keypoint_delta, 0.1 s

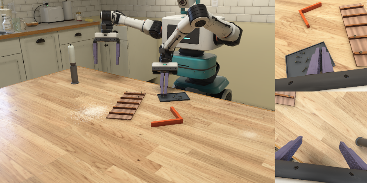R -191 387 1516, -5 97 -23, -97 0 23, 117. L 113 486 1260, -11 67 -73, -99 1 16, 6. Base. Camera 1275, -1 35 94, 100 3 0

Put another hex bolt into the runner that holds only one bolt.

R500500500 L496486500504503501495500500 B500500500
